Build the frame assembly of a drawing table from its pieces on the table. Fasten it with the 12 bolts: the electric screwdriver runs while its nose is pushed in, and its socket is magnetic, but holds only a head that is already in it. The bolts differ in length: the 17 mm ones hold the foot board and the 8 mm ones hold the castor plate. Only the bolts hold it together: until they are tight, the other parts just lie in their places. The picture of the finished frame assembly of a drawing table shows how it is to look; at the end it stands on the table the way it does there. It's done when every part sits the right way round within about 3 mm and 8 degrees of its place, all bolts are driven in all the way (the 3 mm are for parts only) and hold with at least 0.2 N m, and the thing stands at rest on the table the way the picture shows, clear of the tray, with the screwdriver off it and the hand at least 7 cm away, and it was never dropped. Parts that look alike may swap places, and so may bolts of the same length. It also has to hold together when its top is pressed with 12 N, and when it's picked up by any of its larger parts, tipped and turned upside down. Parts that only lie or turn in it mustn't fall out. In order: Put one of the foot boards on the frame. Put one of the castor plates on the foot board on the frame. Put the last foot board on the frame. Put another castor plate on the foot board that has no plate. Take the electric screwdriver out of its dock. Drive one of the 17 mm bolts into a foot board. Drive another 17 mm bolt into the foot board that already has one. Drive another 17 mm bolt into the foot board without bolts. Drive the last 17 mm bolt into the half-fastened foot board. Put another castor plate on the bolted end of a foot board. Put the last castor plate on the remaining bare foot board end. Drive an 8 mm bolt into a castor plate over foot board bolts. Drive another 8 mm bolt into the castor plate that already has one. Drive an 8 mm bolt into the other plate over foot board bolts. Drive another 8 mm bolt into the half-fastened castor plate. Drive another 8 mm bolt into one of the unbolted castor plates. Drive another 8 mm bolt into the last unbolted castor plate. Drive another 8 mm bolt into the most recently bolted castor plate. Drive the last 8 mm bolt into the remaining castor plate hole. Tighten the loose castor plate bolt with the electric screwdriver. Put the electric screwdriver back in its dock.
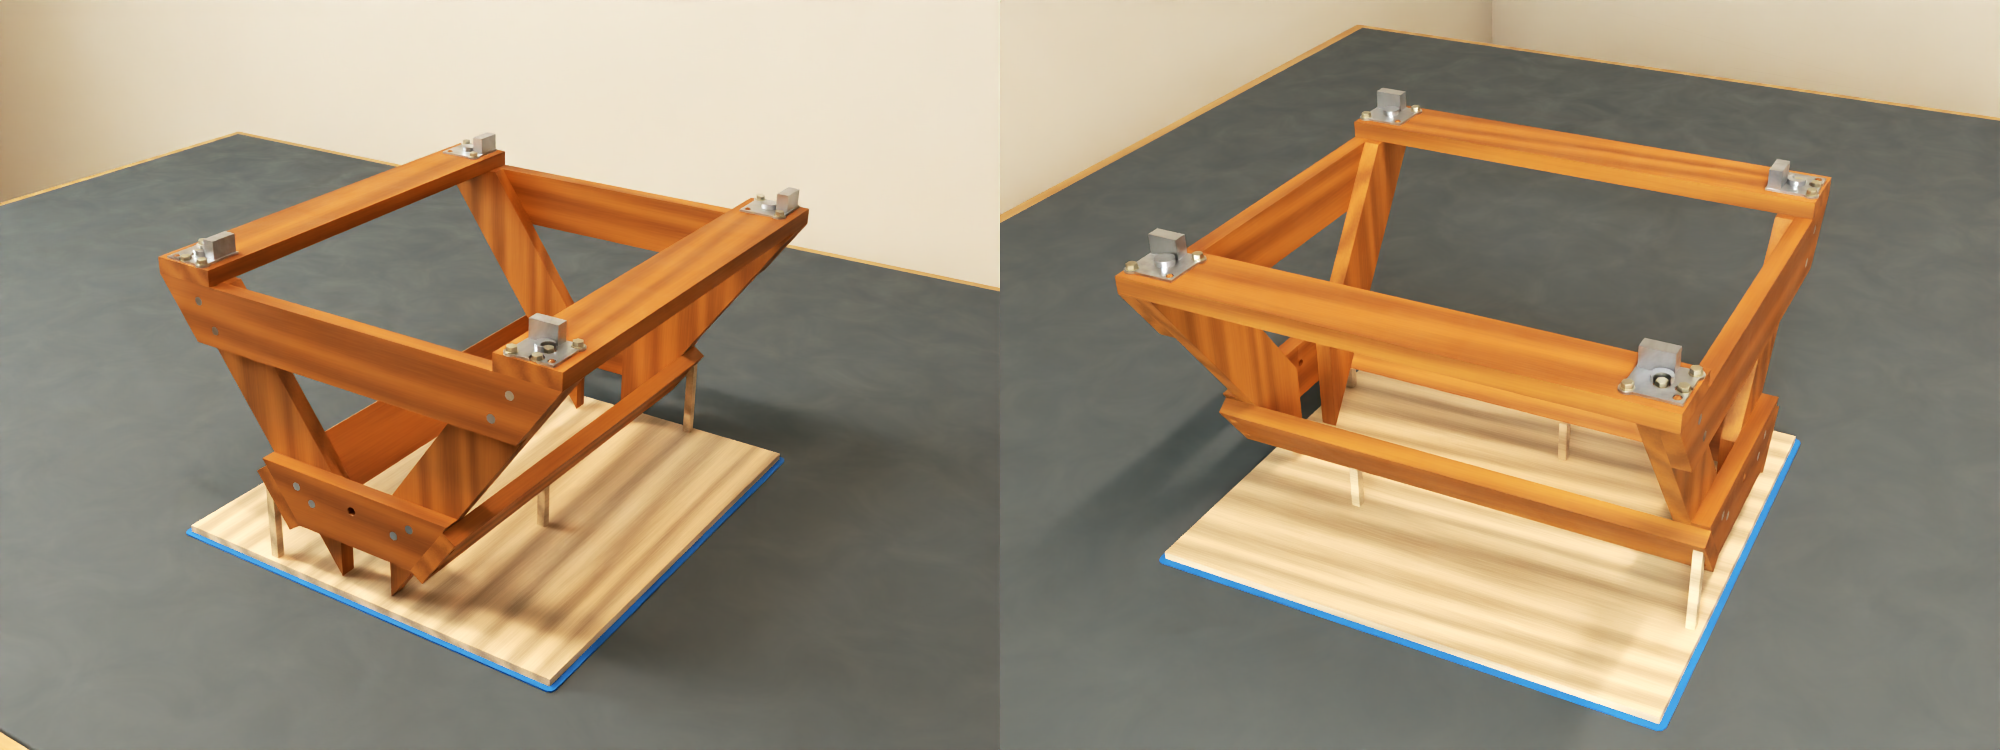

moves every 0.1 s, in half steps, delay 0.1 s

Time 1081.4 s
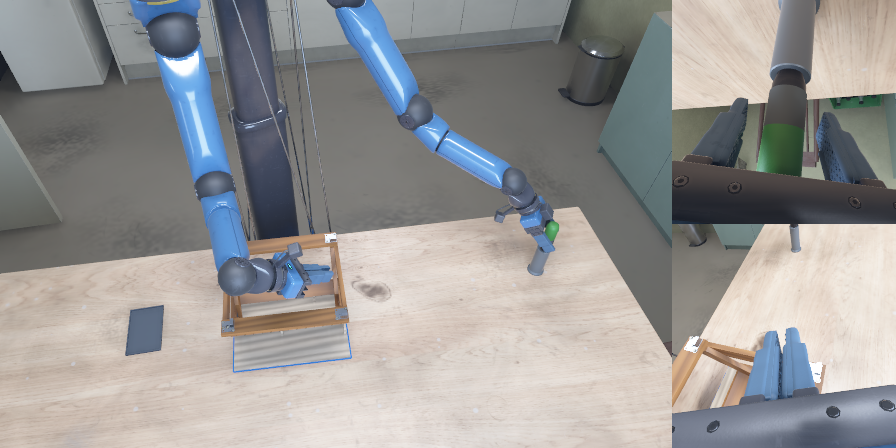C548 R492742433576552540547499412007e423723485 L649792495559576475540500592066e550717548

L496494501
L489486504
L476470510
L465452514
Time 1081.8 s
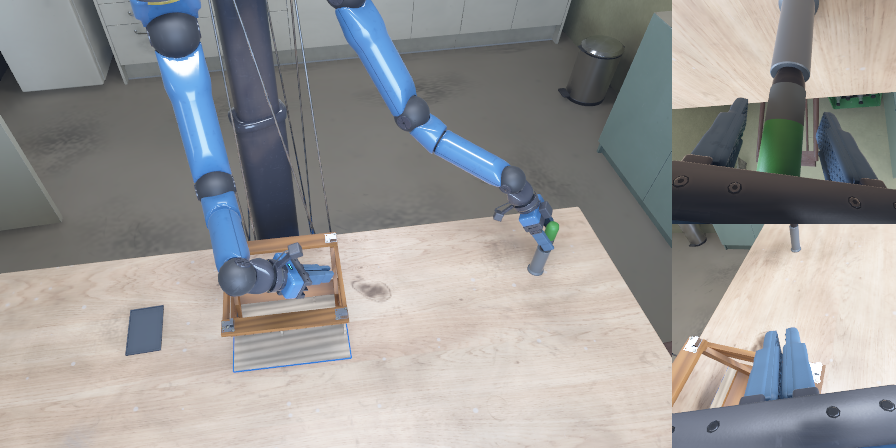C548 R492743433575552540547499412007e423723485 L646788496559576475539500592066e546720551

L461442516
L465438514
L475448512
L484466509
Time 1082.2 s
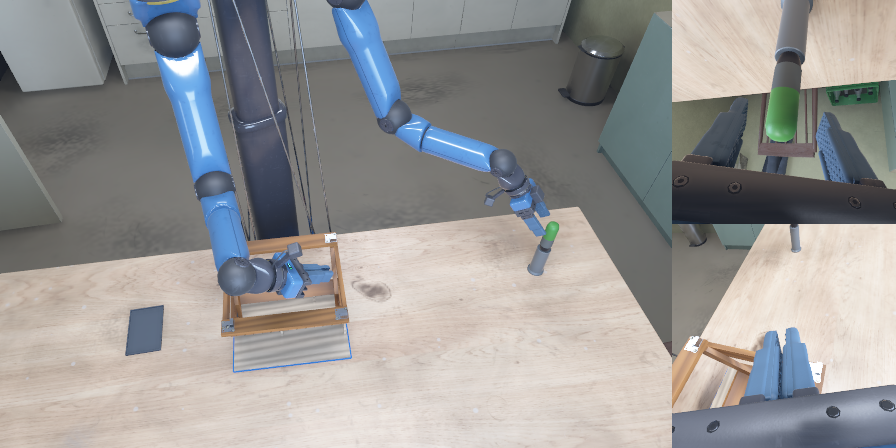C548 R492742433576552540547499412007e423723485 L638775499559576475540500592066e536726556

L493484503
hold
hold
hold
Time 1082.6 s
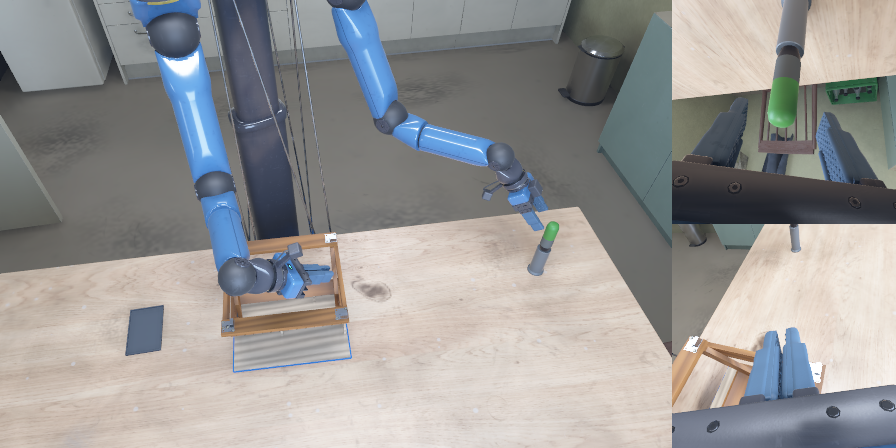C548 R492742433576552540547499412007e423723485 L638774499559576475540500592066e535727557

hold
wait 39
R496500500500500500503
R486500497502502499500
R467500494502506499508
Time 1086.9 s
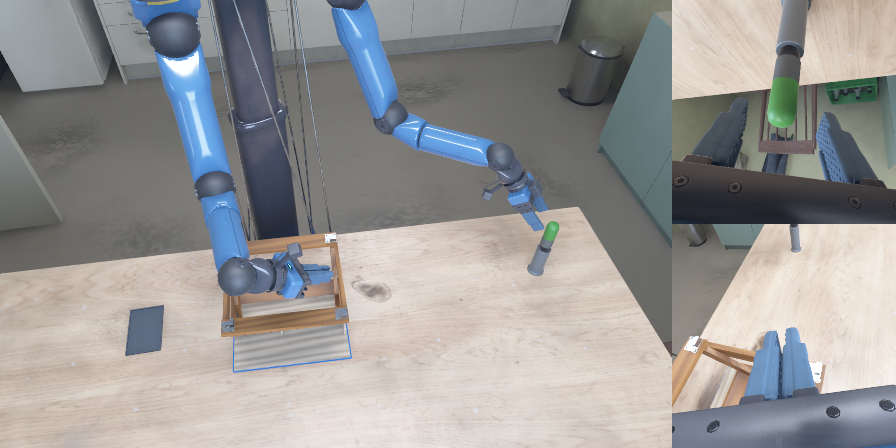C548 R491743433576551540547500412007e422723485 L638774499559576475540500592066e535727557

R445498488504510499500
R426498482503514497512
R410500480503518497500
R403500479505520496508
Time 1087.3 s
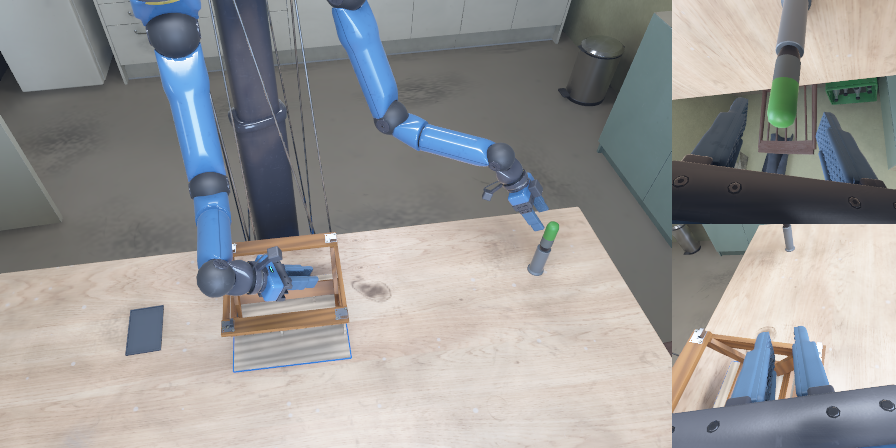C548 R475742429581549533537501407022e415725488 L638774499559576475540500592066e535727557

R402500477505520496500
R401500480504522499507
R401500480502522499500
R400498478500522500507
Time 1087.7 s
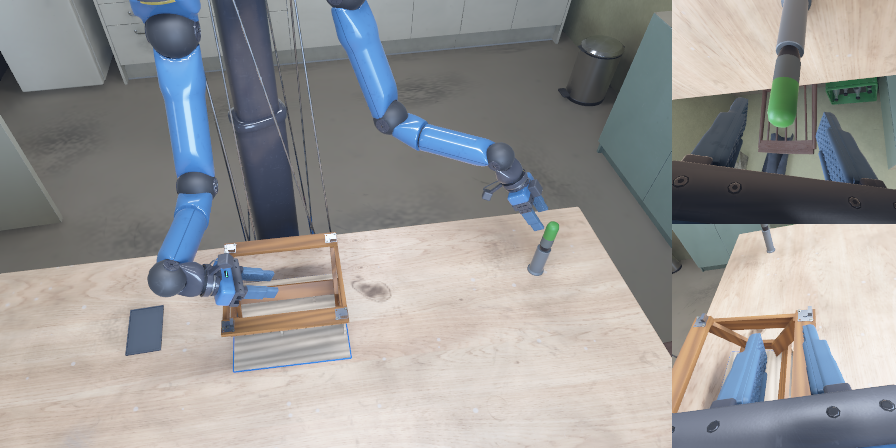C548 R456742425586547522523503403037e407727492 L638774499559576475540500592066e535727557

R401500480500524500500
R403500479500526500507
R403500479501526502500
R403500479501526502507
